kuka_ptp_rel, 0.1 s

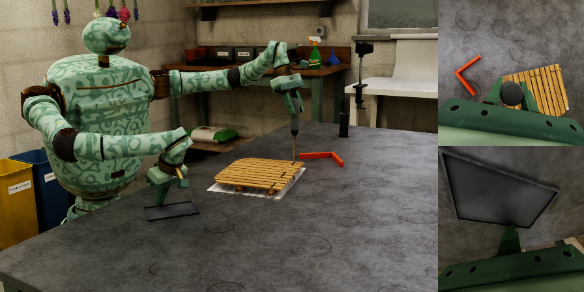R joints 92 17 -79 68 146 -136 -77, 539 -102 785, -43 -1 -90, 2 -100 0, 0. L joints 104 58 -64 82 113 -109 52, 653 413 981, 42 -3 -91, -7 -100 0, 34. Torso joints 175. Base. Camera 1631 -921 1314, -69 68 -26, 71 71 -4

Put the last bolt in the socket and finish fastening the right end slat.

R: PTP_REL {A1 0.03, A2 -0.09, A3 0.03, A4 -0.40, A5 0.00, A6 -0.13, A7 -0.22}
L: PTP_REL {A1 0.00, A2 -0.03, A3 0.00, A4 -0.05, A5 -0.01, A6 0.00, A7 -0.02}
L: GRIP(24.0)
